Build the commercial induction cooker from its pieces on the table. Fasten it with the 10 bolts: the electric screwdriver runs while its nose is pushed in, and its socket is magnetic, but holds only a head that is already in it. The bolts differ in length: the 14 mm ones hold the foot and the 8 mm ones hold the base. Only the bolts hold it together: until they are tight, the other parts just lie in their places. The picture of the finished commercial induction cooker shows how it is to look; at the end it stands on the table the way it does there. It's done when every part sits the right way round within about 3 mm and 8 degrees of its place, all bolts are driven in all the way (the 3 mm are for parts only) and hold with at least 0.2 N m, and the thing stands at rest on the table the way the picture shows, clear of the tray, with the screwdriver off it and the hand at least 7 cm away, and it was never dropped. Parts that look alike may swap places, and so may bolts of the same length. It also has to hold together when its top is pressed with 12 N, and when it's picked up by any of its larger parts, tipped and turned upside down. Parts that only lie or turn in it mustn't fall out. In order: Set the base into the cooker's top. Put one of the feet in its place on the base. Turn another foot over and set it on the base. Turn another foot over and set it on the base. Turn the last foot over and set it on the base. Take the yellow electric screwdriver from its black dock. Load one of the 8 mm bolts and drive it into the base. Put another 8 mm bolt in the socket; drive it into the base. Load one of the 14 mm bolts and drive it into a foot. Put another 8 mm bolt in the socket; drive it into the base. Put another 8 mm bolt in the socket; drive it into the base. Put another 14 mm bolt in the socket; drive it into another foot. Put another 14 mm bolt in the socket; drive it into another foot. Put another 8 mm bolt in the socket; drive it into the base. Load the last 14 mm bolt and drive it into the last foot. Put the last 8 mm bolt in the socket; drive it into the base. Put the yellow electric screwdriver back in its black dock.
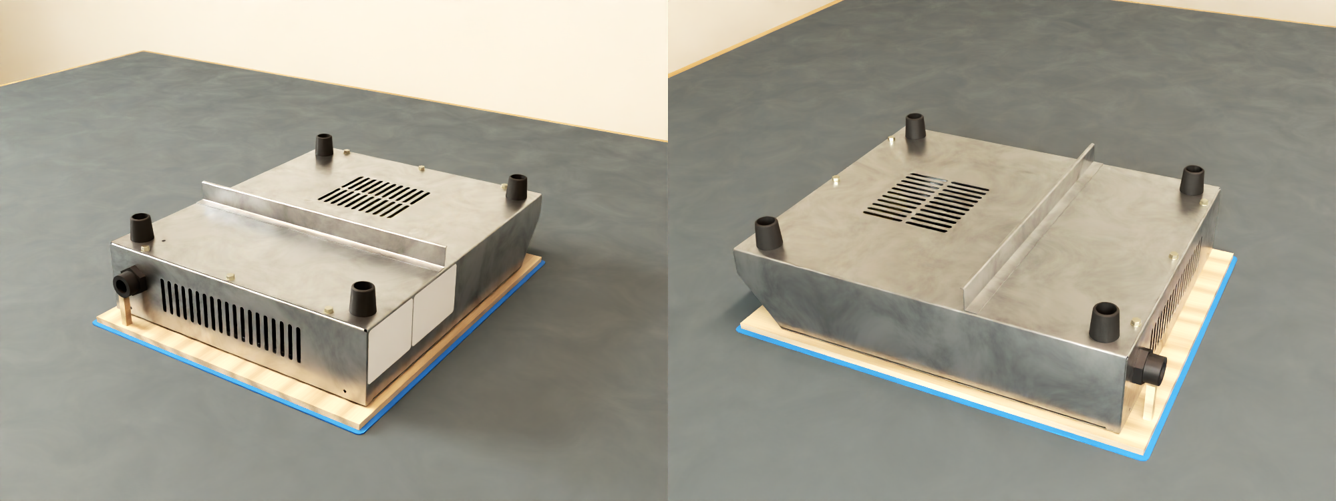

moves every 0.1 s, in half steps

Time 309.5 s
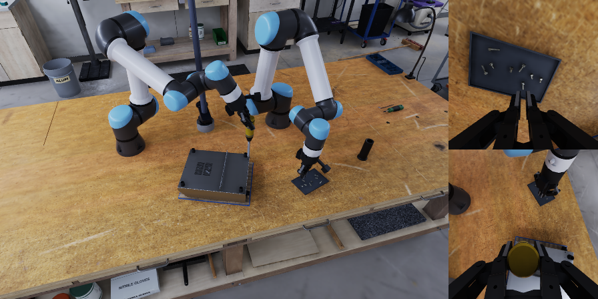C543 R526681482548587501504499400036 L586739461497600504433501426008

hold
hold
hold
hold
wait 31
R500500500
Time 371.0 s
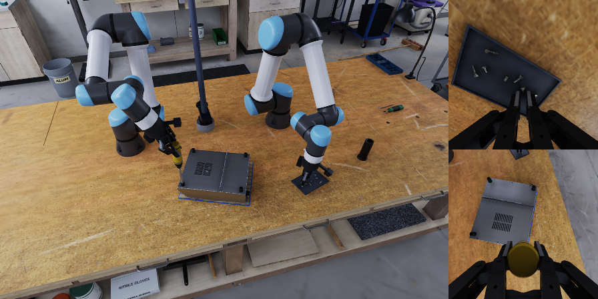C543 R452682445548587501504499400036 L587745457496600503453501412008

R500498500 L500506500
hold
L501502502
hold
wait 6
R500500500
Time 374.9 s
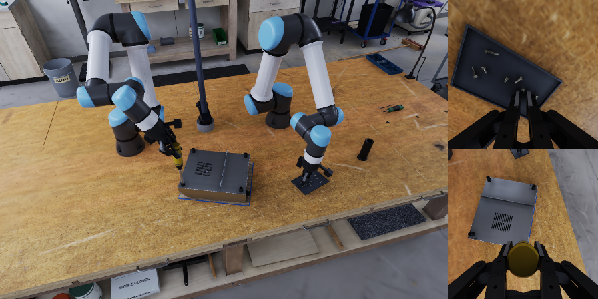C543 R452683445549587501504498400036 L587745457496600503453501412009

R501506502
hold
hold
hold
hold
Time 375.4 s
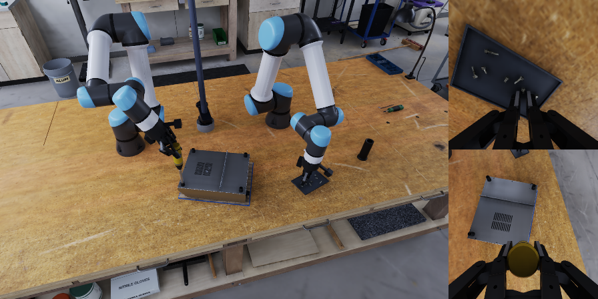C543 R452684445549587501504498400036 L587745457496600503453501412009

hold
hold
hold
R500506500
hold
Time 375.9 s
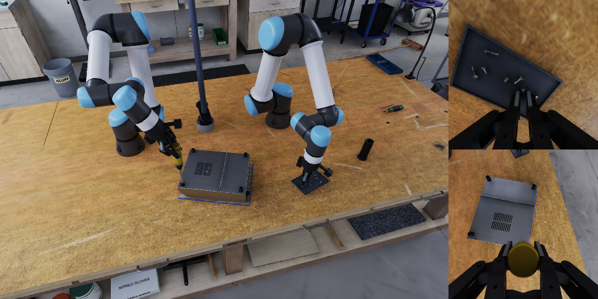C543 R452684445549587501504498400036 L587745457496600503453501412009

hold
hold
hold
hold
R498506501
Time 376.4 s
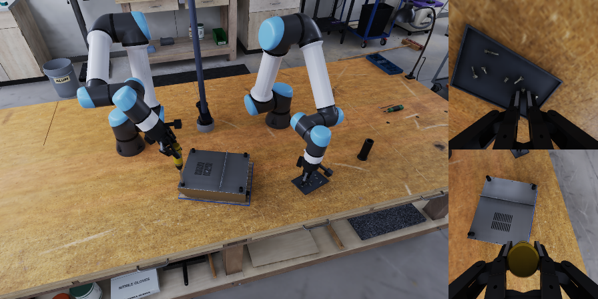C543 R452684445549587501504498400036 L587745457496600503453501412009

hold
hold
hold
hold
hold
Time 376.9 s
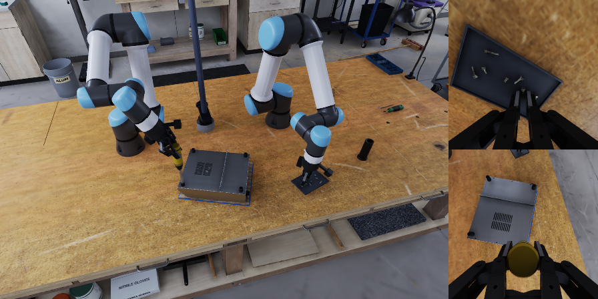C543 R452684445549587501504498400036 L587745457496600503453501412009

R501506502
hold
hold
hold
hold
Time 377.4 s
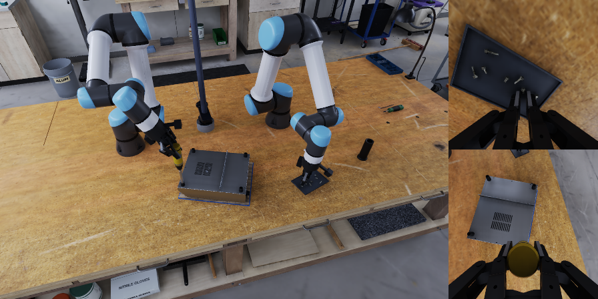C543 R452684445549587501504498400036 L587745457496600503453501412009

hold
R500506500
hold
hold
hold
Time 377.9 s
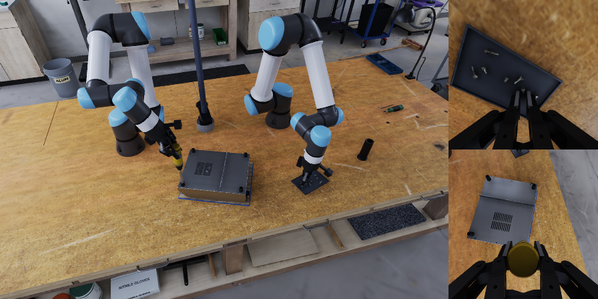C543 R452684445549587501504498400036 L587745457496600503453501412009

hold
hold
hold
hold
hold
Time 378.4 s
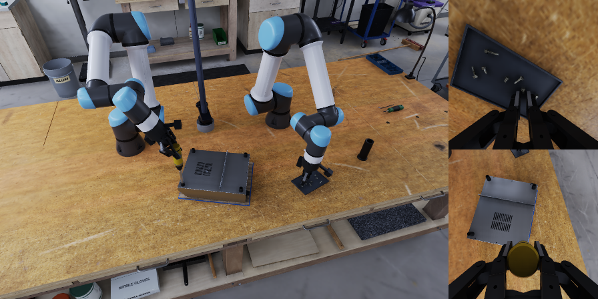C543 R452685445549587501504498400036 L587745457496600503453501412009

R500506503
hold
hold
hold
R500506500
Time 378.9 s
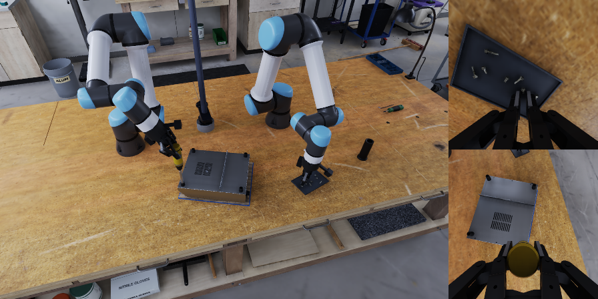C543 R452685445549587501505498400036 L587745457496600503453501412009

hold
hold
hold
hold
hold
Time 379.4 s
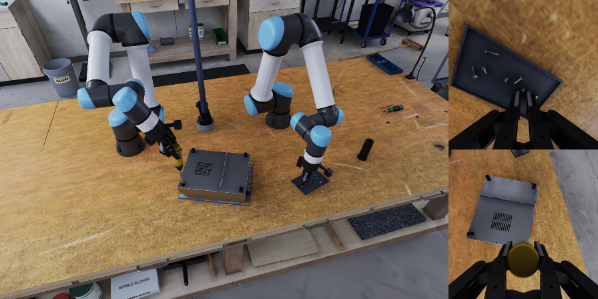C543 R452685445549587501504498400036 L587745457496600503453501412009

hold
L500502500500500500491
R501502502
R501496502
R498486501
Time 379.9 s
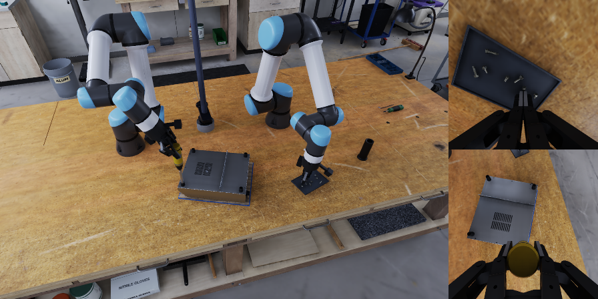C543 R452684445549587501504498400036 L587745457496600503453501412000

R498478501
R500470500
R500474500 L500506500501500502514
R500482500 L500504500501500502507
R500492500 L500502500500500500500
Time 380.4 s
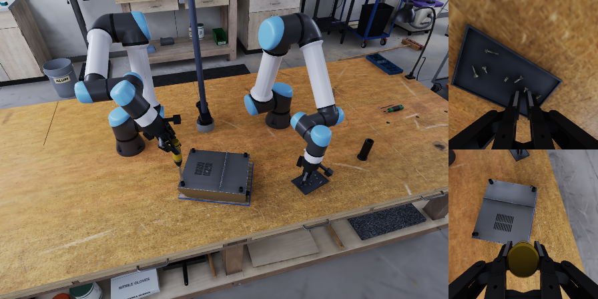C543 R452679445548588501504499400036 L587745457496600503453501412002

L500500500
hold
hold
L500500500
hold
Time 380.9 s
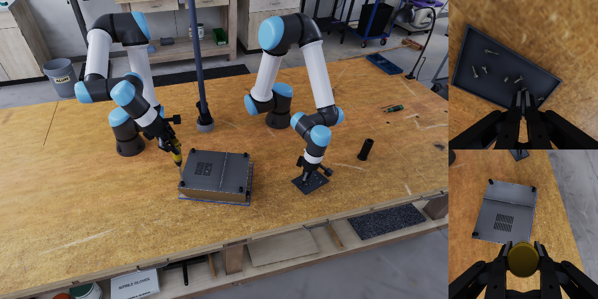C543 R452679445548587501504499400036 L587745457496600503453501412004

hold
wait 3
L500500500500500500505
hold
hold
L500498500
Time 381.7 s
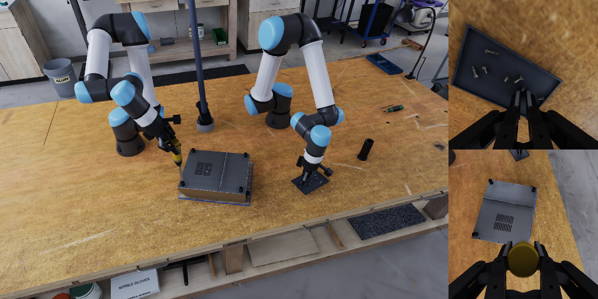C543 R452679445548587501504499400036 L587745457496600503453501412008

L500494500
L500484500
L500472500
L502462499
L502462499
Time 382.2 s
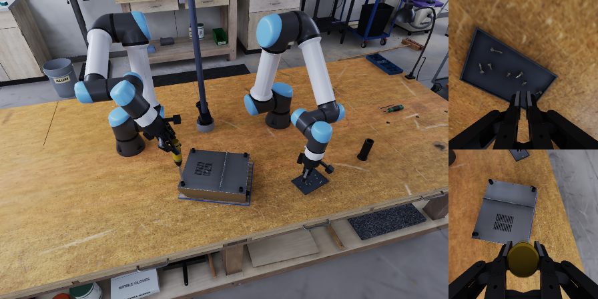C543 R452679445548587501504499400036 L587739457496600503453501412008

L500472500
L498484501
L499492498
hold
L500500500
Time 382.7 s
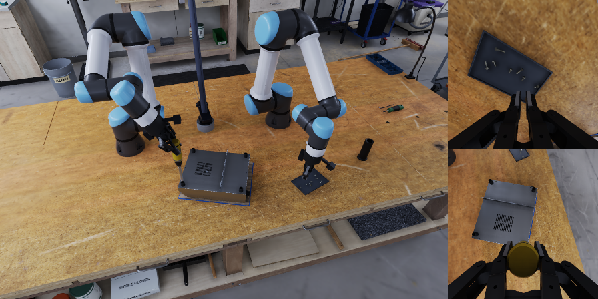C543 R452679445548587501504499400036 L587735457496600503453501412008

hold
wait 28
L500500500500502500500
L500500500500510500500
L503502500500520500500
L504504502500532500500
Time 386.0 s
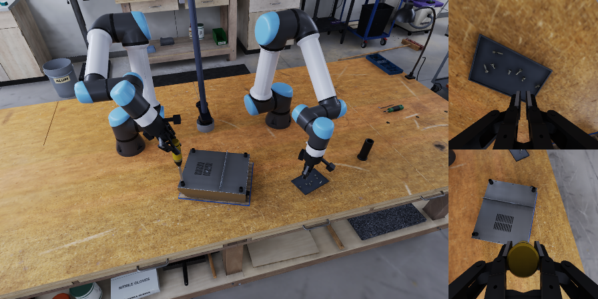C543 R452679445548587501504499400036 L587735457496600504443501418008

L504506502500542500500
L503508500500544500500
L503512500500540500500
L503514500500528500500
L503516500500518500500
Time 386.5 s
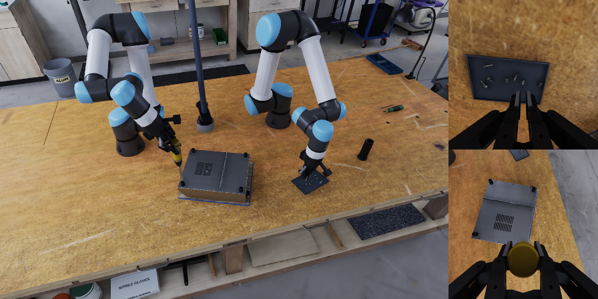C543 R452679445548587501504499400036 L588738457497600505419501441008

L501512502
L500506500500502500500
hold
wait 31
L500502500
L500506500
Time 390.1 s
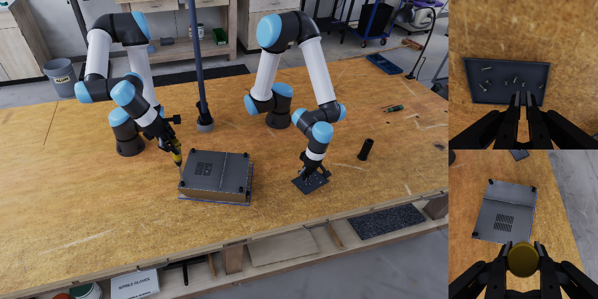C543 R452679445548587501504499400036 L588740457497600505418501443008

L498512501
L500514503
L501516502
L502514499
L500510500
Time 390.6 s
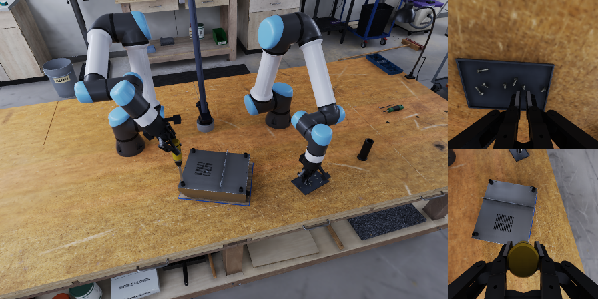C543 R452679445548587501504499400036 L588743457497600505418501443008

L500508500
L500508500
L500506500
L500504500
L500504500
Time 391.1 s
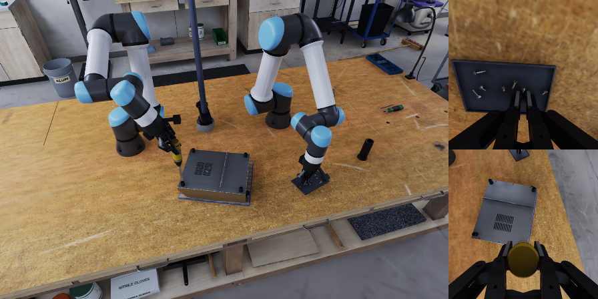C543 R452679445548587501504499400036 L588745457497600505418501443008

hold
hold
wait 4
L500502500500500500492
hold
hold
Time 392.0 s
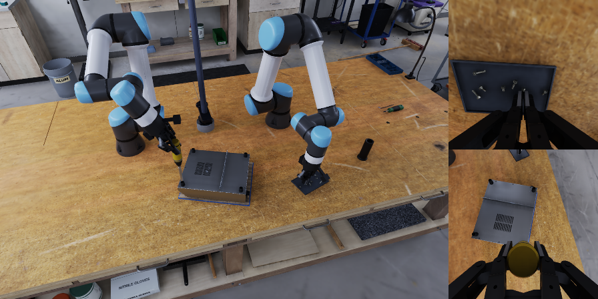C543 R452679445548587501504499400036 L588745457497600505418501443002

hold
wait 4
L500502500500500500508
L500500500
L500498500
L500496500
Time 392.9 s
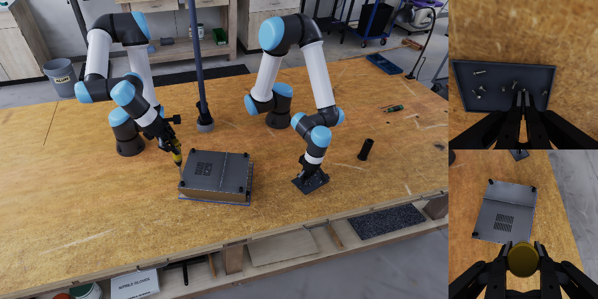C543 R452679445548587501504499400036 L588745457497600505418501443003

hold
hold
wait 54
L499496498
L499484498499496498500
L496470498498492497500
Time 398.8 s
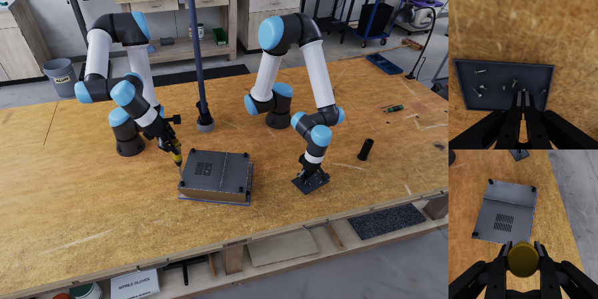C543 R452679445548587501504499400036 L588743457498600505418501442003

L493456497494482495500
L490446492490470490500
L486438490487458485500
L483438490485452481500
L483442490486452480500
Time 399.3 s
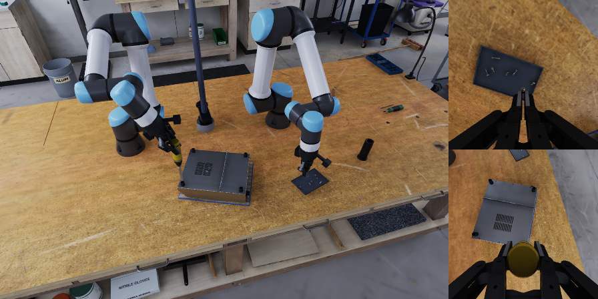C543 R452679445548587501504499400036 L585729455509599495440502420003

L481446491490450478500
L483452493491450477500
L483454493493450476500
L483458493494450475500
R500496500 L481460491497448475500
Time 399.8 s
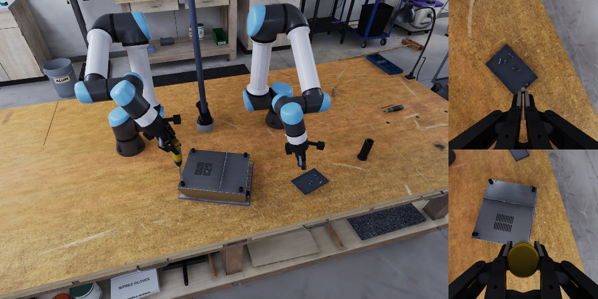C543 R452679445548588501504499400036 L580715453534594496484501401003

R503496500 L480464492500448476500
R510496500 L481468494504448475500
R526496502 L481472494506450474500
R546492502 L481474494507448475500
R568490504 L481480494511448478500
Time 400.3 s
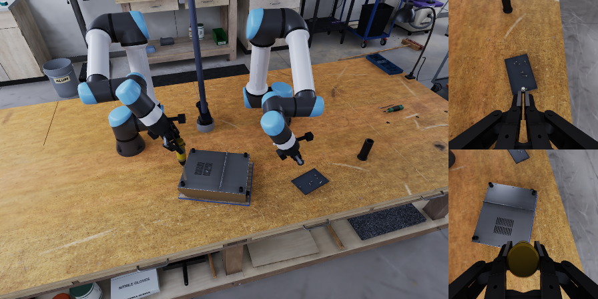C543 R458678445548588502504499400036 L575706451553583518532500405003

R586486504 L482484495514448478500
R596486504 L482488495517448479500
R598484505 L481490494518446480500
R599484506 L479494495520446483500
R599482506500500497500 L479498495523446484500
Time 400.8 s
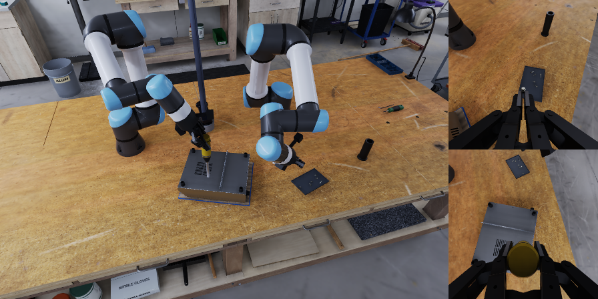C543 R484674446547588502504499400036 L569702449551568552572500431003

R598482505 L481502497524446486500
R598484505 L478506496526446489500
R598484505 L477508494526446492500
R598484505 L477512494527446493500
R598484505 L478516493527446496500
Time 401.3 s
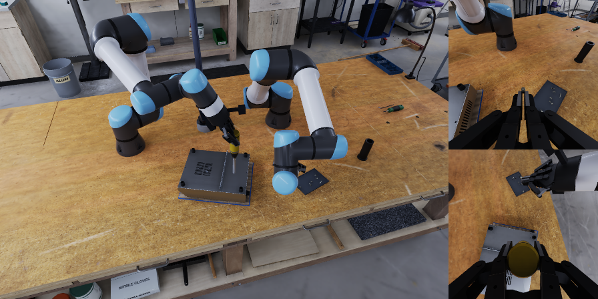C543 R511671448548588502505500400036 L563703448524550583596500472003

R598484505 L475520493528444498500
R598484505500500500500 L477522492528444502500
R594486505 L477526492528446505500
R586490504 L476530490526446506500
R573494503 L475534488526444509500
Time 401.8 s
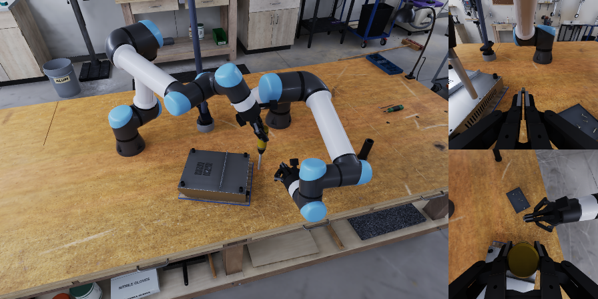C543 R537667449547588502505500400036 L556709446481527594598500520003

R548502503500500497500 L476538490525444512500
R526506499 L476542490524444513500
L478544489521448512500
R502500499 L477542492516454513500
R500498500 L477532502512462511500
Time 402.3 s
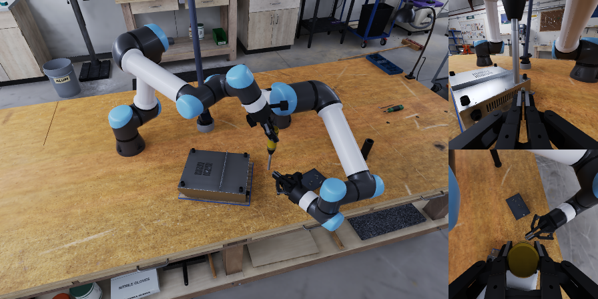C543 R544669449548588503505500400036 L549720444438504579579500562003

L477520509506474505500
L481510511502486503500
L484502511
L491500509
L497500502
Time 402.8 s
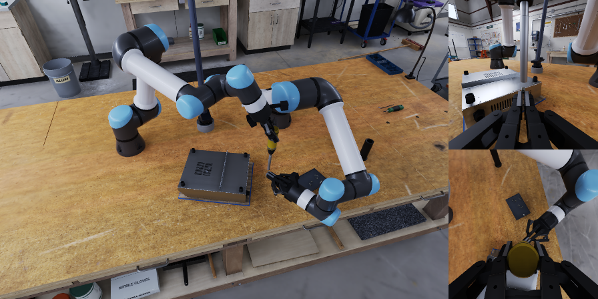C543 R544669449548588503505500400036 L544722447429499571571499571003

hold
hold
L500500500500498500500
hold
hold
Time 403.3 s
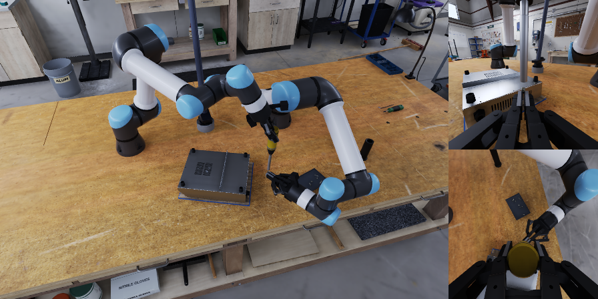C543 R544669449548588503505500400036 L544722447429499570570500571003

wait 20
R500500500
R499502498
R498506497
R498510497
R498510497
